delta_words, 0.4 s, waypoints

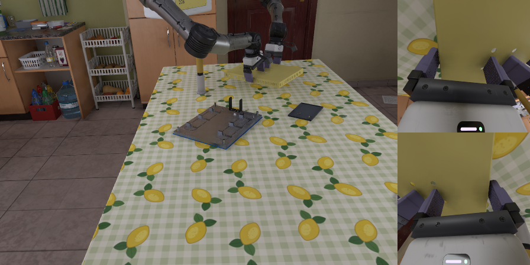R 244 488 1498, 16 97 18, -64 25 -73, 94. L 346 485 1615, -16 97 -18, -63 -24 -73, 94. Base. Camera 571, -3 47 88, 100 6 0

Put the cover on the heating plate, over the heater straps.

R right 15 up 36 near 45 tipaway 2 cw 15 tipright 2 L right 22 up 33 near 91 tipnear 2 cw 15 tipleft 2 B500500500
